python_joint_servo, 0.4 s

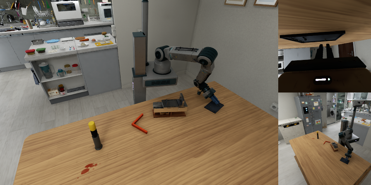R joints 61 72 33 128 19 -83 152, 462 -308 36, 49 -71 -51, 82 58 0, 11. Torso joints 572. Base. Camera -274 -1138 811, 9 80 -59, 99 -12 -2
arm.servo_j([1.062, 1.263, 0.569, 2.231, 0.331, -1.441, 2.651])
arm.gripper.move(0.011)
torso.move(0.572)
base.move(0.000, 0.000, 0.000)

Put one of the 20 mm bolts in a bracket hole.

arm.servo_j([1.055, 1.282, 0.566, 2.219, 0.328, -1.458, 2.659])
